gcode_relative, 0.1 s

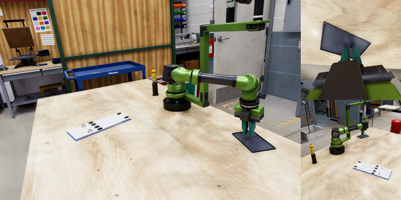R -36 490 35, -14 -5 -99, 33 -94 0, 14. Camera 621 1013 473, -38 -86 -33, -90 43 -8

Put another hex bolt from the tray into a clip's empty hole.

G91 G1 X0.2 Y0.2 Z0.2 A-1.3 B3.7 C0.0 S14.3
